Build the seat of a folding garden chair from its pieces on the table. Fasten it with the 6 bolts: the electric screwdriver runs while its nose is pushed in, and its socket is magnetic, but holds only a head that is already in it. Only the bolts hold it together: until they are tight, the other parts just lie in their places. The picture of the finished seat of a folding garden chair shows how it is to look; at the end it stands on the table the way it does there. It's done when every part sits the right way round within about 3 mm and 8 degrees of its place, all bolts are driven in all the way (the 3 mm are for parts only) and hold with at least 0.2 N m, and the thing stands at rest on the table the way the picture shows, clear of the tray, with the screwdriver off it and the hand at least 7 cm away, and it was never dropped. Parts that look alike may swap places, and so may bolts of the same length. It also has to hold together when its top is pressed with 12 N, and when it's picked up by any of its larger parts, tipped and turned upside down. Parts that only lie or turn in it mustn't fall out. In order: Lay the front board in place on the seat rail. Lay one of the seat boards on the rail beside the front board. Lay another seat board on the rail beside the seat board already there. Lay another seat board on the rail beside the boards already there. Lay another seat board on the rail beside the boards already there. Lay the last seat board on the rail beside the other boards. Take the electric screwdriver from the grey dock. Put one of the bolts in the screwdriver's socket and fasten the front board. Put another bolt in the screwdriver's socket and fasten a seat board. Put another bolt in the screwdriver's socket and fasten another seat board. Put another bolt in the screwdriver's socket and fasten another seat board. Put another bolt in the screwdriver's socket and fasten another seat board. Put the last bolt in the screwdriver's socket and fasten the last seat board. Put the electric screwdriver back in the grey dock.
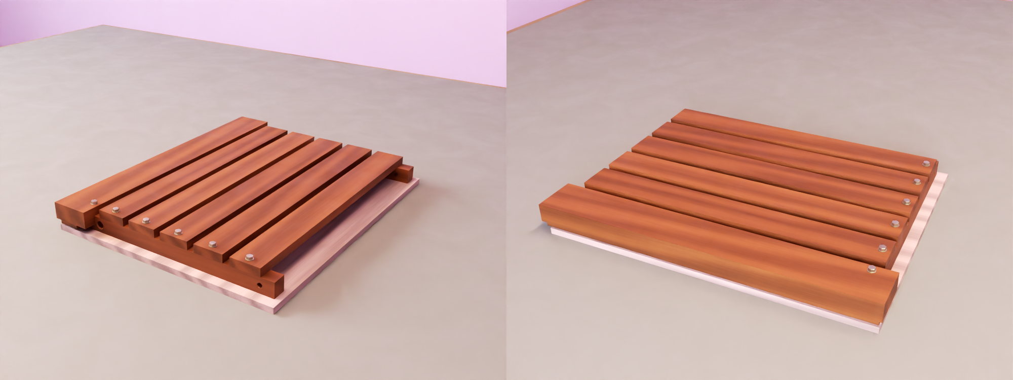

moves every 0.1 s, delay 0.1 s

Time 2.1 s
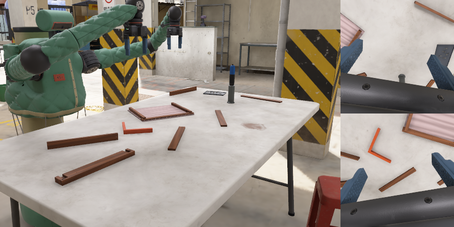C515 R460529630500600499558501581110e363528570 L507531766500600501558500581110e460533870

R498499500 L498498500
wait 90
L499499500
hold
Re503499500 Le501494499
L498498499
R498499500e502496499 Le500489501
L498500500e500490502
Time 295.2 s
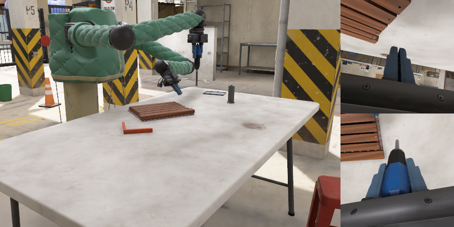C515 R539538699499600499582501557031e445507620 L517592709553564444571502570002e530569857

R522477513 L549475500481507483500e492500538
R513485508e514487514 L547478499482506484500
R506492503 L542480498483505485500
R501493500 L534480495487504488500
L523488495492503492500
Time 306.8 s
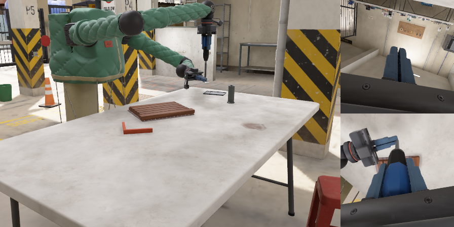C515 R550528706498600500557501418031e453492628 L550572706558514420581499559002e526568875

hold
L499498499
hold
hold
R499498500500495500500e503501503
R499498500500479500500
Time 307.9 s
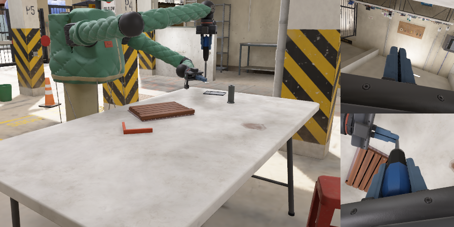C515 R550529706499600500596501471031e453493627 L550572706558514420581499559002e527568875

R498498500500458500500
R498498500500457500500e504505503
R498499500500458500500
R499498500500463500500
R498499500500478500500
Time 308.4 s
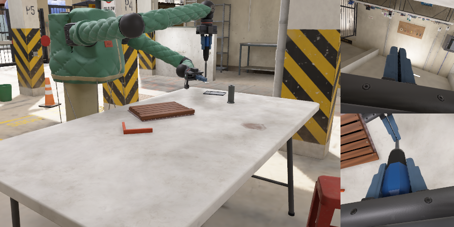C515 R550528705500600498589501546031e453495628 L550572706558514420581499559002e526568875

hold
hold
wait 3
L499499500
L499501500
L498503500
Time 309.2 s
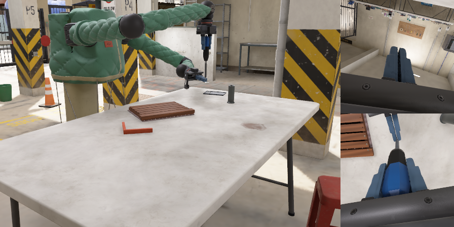C515 R551529705500600498582501557031e453495628 L551572706558514420581499559002e526568875

L498504499
hold
L499500500
hold
hold
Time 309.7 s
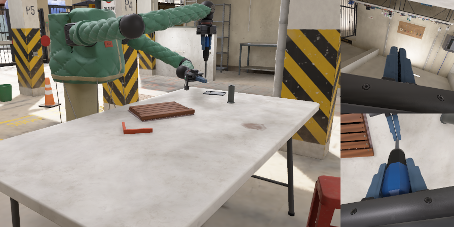C515 R550529705500600498582501557031e453496628 L551574706558514420581499559002e526569876

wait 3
L498498499
L499496498
L499495498
L499494499
L499495500
R499497500 L500496500
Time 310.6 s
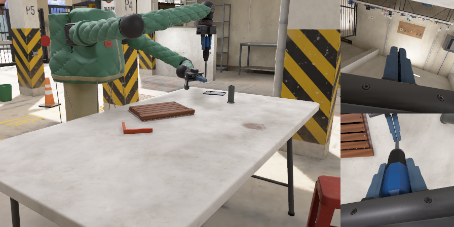C515 R551529705500600498582501557031e453496628 L551573706558514420581499559002e526569875

L499498500e502497498
L497498499
hold
L498499498
hold
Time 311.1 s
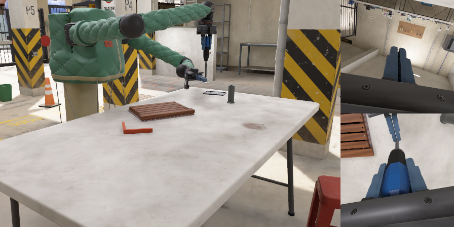C515 R551529705500600498582501557031e454495628 L550572706558514420581499559002e526568875

L500498499
hold
L499498499
L498498498
L499498499
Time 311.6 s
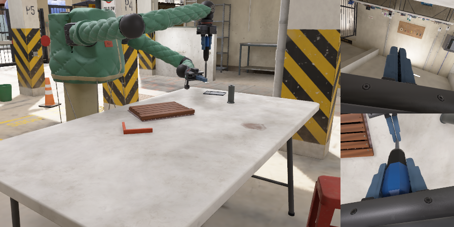C515 R551529705500600498582501557031e454495628 L551572706558514420581499559002e527568875

L500499500
L500499502
L499499502
L498498502
L497498501
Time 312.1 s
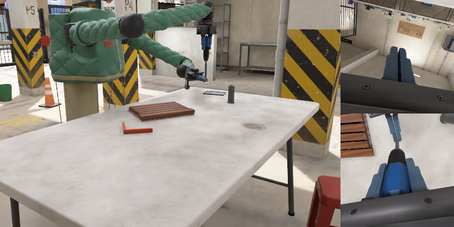C515 R551529705500600498582501557031e454495628 L551573706558514420581499559002e526568875

L497498501
L497498500
L497498498
L497498497
L498498497
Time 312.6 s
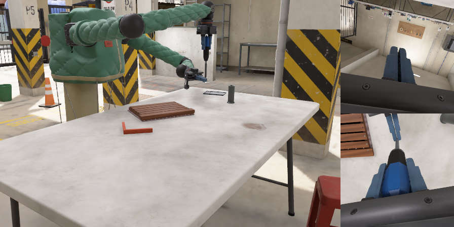C515 R551529705500600498582501557031e454495628 L550572706558514420581499559002e526568875

hold
L500498500
R498498500501508500500
R499498500501524500500
R499498499500537500500
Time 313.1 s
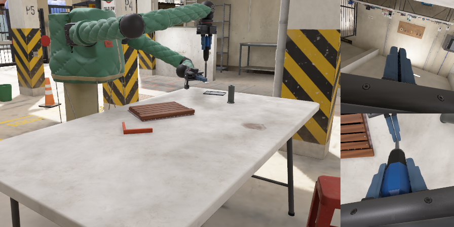C515 R551529705500600499584501554031e454495628 L551572706558514420581499559002e526568875

R499498499500543500500
R498498499500543500500
R499498499500543500500
R499498499500542500500e503497503
R499498500500543499500
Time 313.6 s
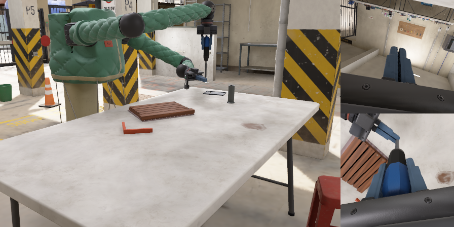C515 R551529705499600499598501483031e453494628 L551572706558514420581499559002e526568875

R499497500500543499500
R499498500500543500500
R499497499500534500500
R499497499500518499500
hold
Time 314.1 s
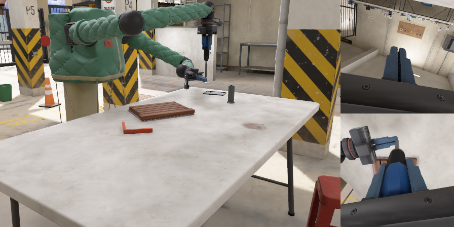C515 R551529706499600500561501421031e453492628 L551572706558514420581499559002e526568875

hold
R498498500500500500500
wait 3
L498500499
L498502499
L498504500
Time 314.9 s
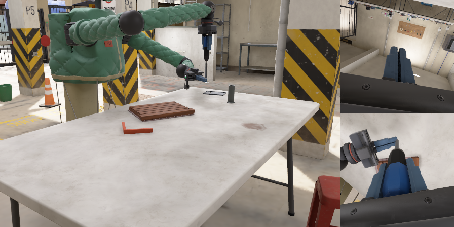C515 R551529706499600500557501418031e453492628 L550572706558514420581499559002e526568875

L498504500
hold
hold
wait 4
L499498500
L500496500
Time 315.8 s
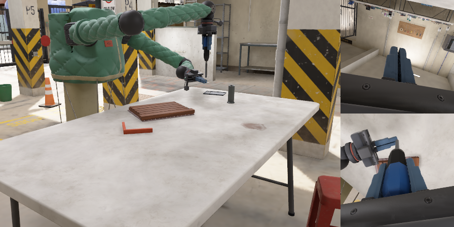C515 R551529706499600500557501418031e453492628 L550574706558514420581499559002e525569875

L501493500
L501492500
L500493499
L500496499
L500497500
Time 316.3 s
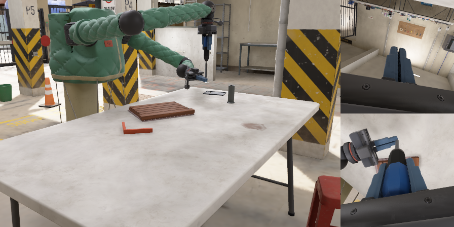C515 R551529706499600500557501418031e453492628 L551572706558514420581499559002e526568875

L499498501
Le503499498
L497498499
L498497498
L499497498
